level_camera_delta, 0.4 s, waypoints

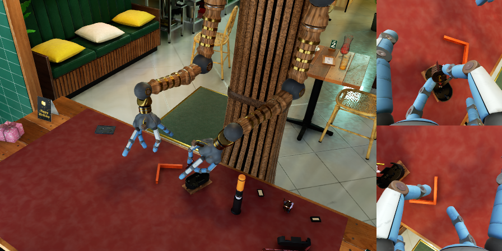R -147 1067 1295, 11 96 -27, -70 27 66, 56, tips 0 -38 179, 146 0 157, 0 38 179, -146 0 157. L 68 1099 1207, -56 82 13, -68 -55 48, 26, tips 0 22 178, 116 0 177, 0 -24 178, -116 0 177. Base. Camera 1267, 2 58 81, 100 -4 0

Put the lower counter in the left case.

R437511519532525508501i501500500r499500500 L527516523496511465485t500488494i500500499m500518491r500500499 B500500500
